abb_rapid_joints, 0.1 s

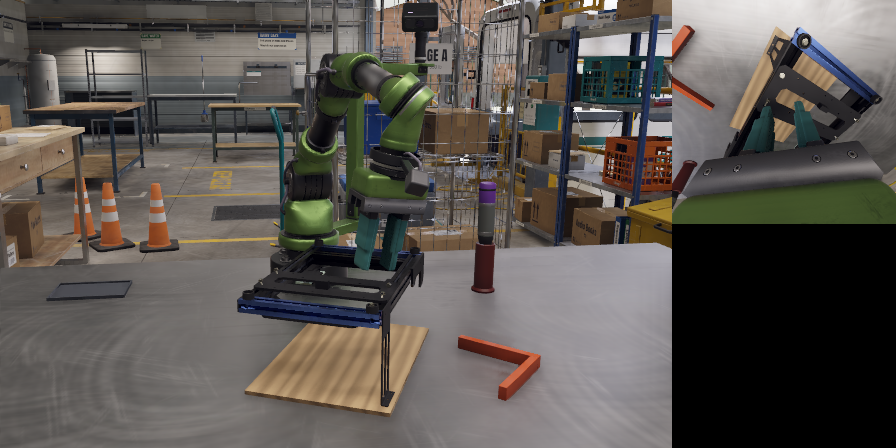R joints 34 41 -5 60 -37 102 139, 392 -334 185, -16 -6 -98, -46 -88 13, 30. Camera 859 -1052 431, -58 78 -22, 80 60 0
MoveAbsJ [34.5,41.2,-4.6,59.8,-37.0,101.9,139.3], vmax, fine, tool0;
g_MoveTo 30.3;

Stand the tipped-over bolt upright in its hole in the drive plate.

MoveAbsJ [35.1,40.7,-4.7,60.5,-33.4,99.5,148.1], vmax, fine, tool0;
